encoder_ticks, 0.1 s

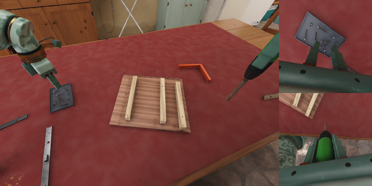R joints 136 66 -80 119 -123 152 -31, 400 -300 1056, 0 0 -100, 50 -87 0, 30. L joints 110 45 -93 84 -122 108 -46, 606 283 852, 0 0 -100, -77 -64 -1, 29. Torso joints 176. Base. Head -8 50. Camera 220 -10 1203, 64 -9 -77, -13 -99 0
3593,2793,1135,3406,653,3774,1690,30,3298,2560,985,3009,655,3276,1530,29,176,0,0,2048,1961,2618

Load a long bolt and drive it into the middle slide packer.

3595,2792,1134,3405,652,3775,1690,20,3284,2605,971,3093,662,3241,1430,4,176,0,0,2048,1963,2618
